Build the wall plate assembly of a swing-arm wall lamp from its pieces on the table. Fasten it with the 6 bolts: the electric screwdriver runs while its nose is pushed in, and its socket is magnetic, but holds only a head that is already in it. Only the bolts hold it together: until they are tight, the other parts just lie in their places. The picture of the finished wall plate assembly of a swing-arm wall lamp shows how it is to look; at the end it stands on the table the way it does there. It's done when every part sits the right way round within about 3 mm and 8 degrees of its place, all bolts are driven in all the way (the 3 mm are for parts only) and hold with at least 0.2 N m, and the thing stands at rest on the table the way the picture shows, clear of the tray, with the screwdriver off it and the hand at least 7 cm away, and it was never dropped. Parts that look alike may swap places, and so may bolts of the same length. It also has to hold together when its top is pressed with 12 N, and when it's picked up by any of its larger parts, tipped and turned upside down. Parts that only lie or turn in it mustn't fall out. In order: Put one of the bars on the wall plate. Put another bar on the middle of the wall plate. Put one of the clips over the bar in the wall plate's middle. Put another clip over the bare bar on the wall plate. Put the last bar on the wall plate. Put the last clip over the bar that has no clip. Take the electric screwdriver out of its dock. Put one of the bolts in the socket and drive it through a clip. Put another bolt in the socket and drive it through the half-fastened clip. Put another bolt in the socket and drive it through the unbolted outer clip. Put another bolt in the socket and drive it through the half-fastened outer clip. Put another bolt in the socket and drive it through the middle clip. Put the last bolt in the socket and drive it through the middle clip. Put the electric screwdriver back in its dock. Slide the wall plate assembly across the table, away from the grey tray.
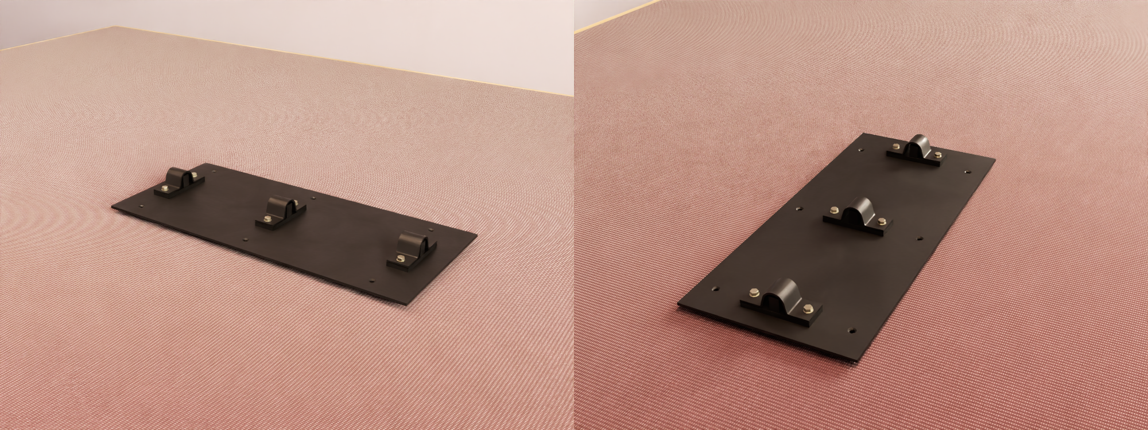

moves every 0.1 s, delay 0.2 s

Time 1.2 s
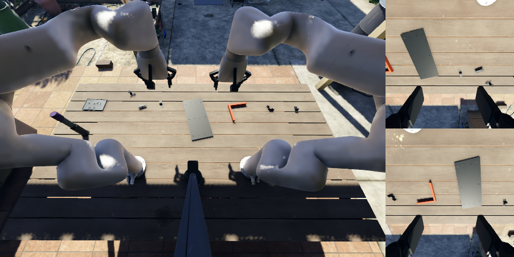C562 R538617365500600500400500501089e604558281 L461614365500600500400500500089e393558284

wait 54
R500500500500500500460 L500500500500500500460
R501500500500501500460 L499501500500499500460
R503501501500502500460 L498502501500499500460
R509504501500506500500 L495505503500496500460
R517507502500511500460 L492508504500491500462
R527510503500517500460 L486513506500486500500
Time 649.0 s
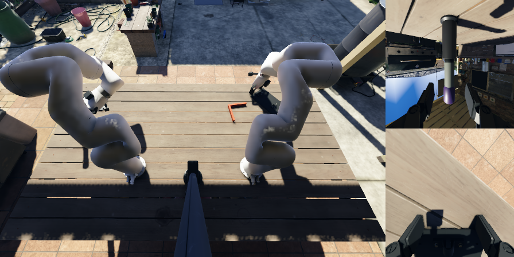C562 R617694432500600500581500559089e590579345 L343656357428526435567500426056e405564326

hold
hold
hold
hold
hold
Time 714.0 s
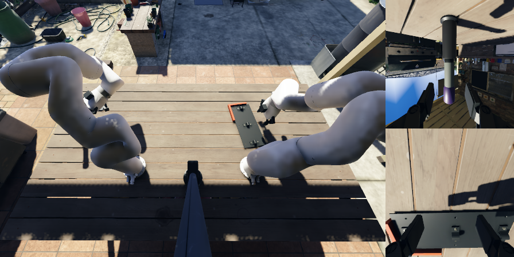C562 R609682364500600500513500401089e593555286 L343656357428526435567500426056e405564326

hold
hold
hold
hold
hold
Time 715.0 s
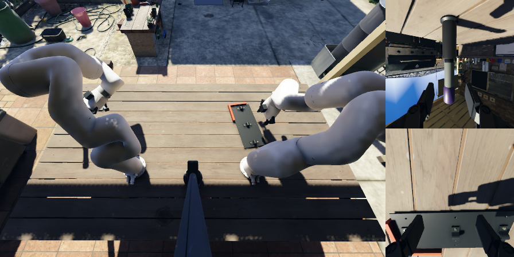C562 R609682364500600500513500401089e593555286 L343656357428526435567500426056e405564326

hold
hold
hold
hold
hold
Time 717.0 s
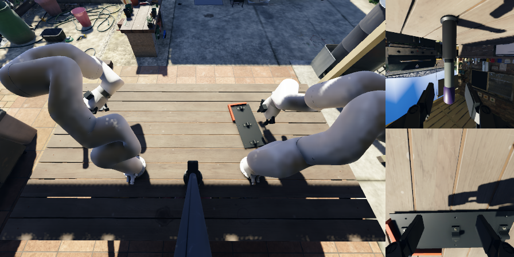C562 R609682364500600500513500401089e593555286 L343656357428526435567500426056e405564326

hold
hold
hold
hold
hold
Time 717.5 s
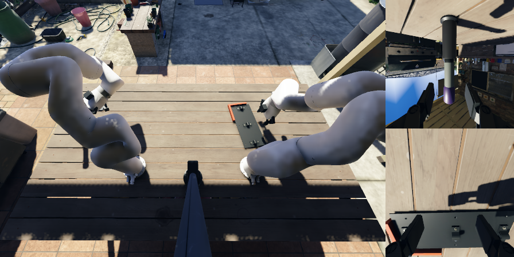C562 R609682364500600500513500401089e593555286 L343656357428526435567500426056e405564326

hold
hold
hold
hold
hold
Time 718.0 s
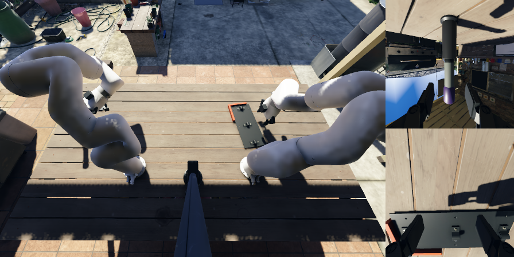C562 R609682364500600500513500401089e593555286 L343656357428526435567500426056e405564326

hold
hold
hold
hold
hold
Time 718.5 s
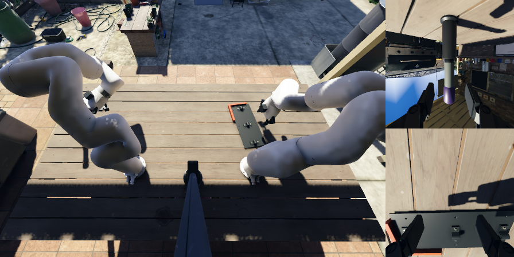C562 R609682364500600500513500401089e593555286 L343656357428526435567500426056e405564326

hold
hold
hold
hold
hold
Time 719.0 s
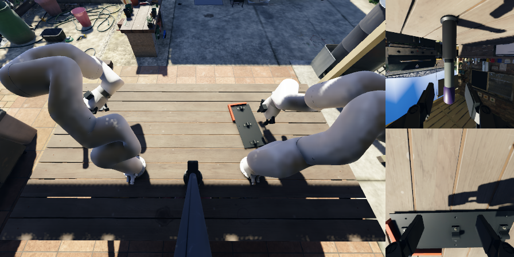C562 R609682364500600500513500401089e593555286 L343656357428526435567500426056e405564326

hold
hold
hold
hold
hold
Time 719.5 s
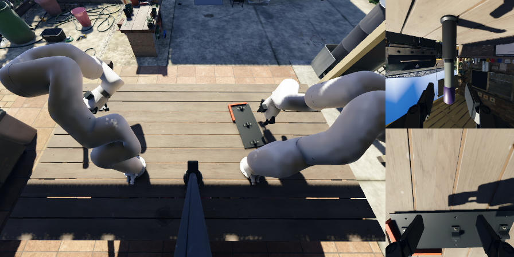C562 R609682364500600500513500401089e593555286 L343656357428526435567500426056e405564326

hold
hold
hold
hold
hold
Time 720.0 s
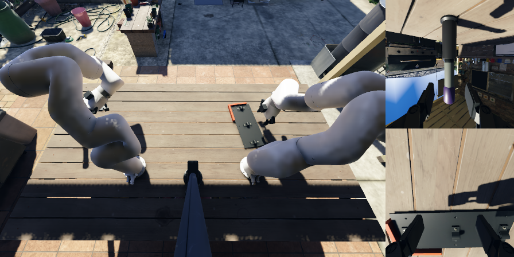C562 R609682364500600500513500401089e593555286 L343656357428526435567500426056e405564326

hold
hold
hold
hold
hold
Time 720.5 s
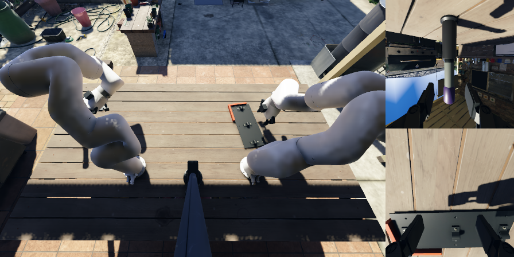C562 R609682364500600500513500401089e593555286 L343656357428526435567500426056e405564326

hold
hold
hold
hold
hold
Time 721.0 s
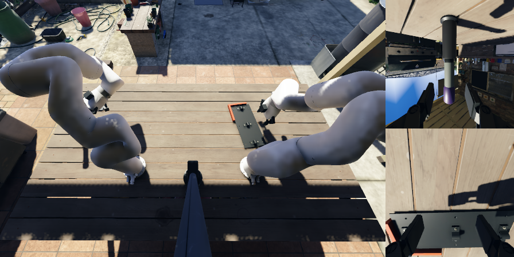C562 R609682364500600500513500401089e593555286 L343656357428526435567500426056e405564326

hold
hold
hold
hold
hold
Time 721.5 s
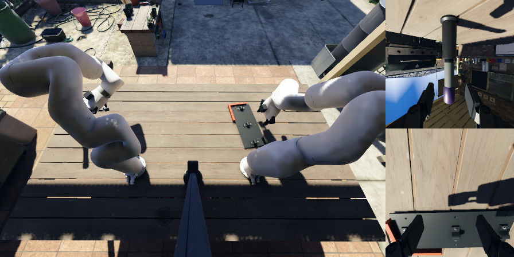C562 R609682364500600500513500401089e593555286 L343656357428526435567500426056e405564326

hold
hold
hold
hold
hold
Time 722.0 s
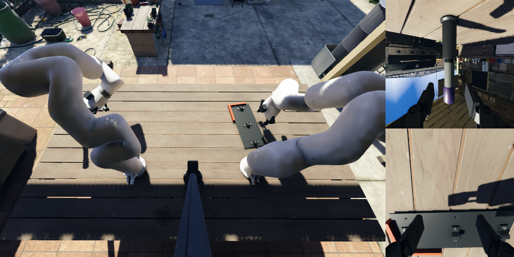C562 R609682364500600500513500401089e593555286 L343656357428526435567500426056e405564326

hold
hold
hold
hold
hold
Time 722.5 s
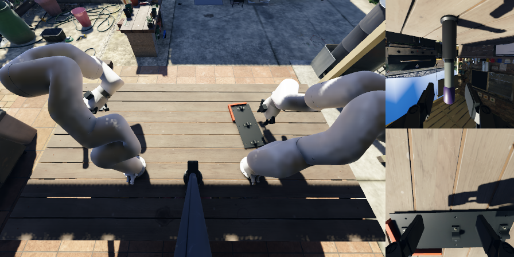C562 R609682364500600500513500401089e593555286 L343656357428526435567500426056e405564326

hold
hold
hold
hold
hold
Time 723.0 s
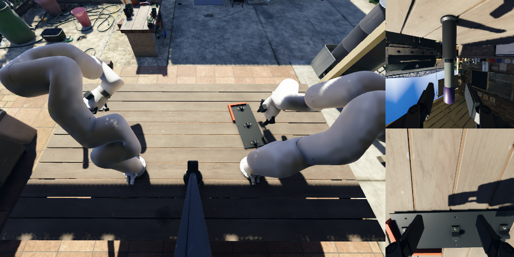C562 R609682364500600500513500401089e593555286 L343656357428526435567500426056e405564326

hold
hold
hold
hold
hold
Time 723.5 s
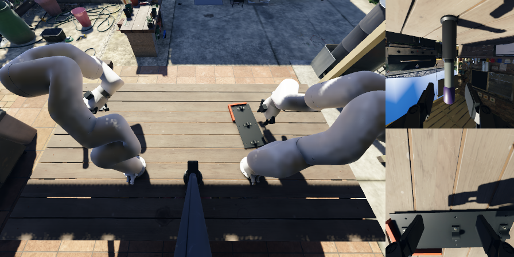C562 R609682364500600500513500401089e593555286 L343656357428526435567500426056e405564326

hold
hold
hold
hold
hold
